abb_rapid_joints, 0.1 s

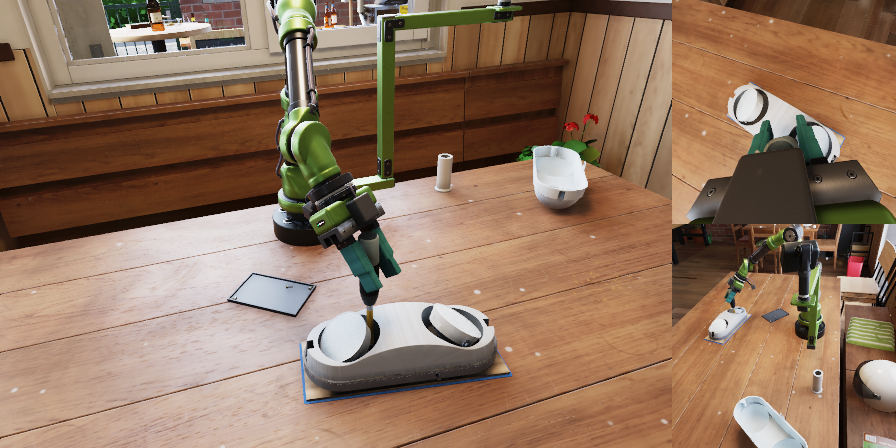R joints 3 13 -9 116 43 39 -93, 464 2 168, 52 32 -79, 52 -86 0, 35. Camera 967 -203 556, -84 24 -49, 30 95 -5
MoveAbsJ [2.9,13.0,-8.8,115.6,43.4,38.8,-93.5], vmax, fine, tool0;
g_MoveTo 34.7;

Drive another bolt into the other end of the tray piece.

MoveAbsJ [3.0,13.1,-8.9,115.5,43.4,39.0,-93.2], vmax, fine, tool0;
g_MoveTo 0.0;
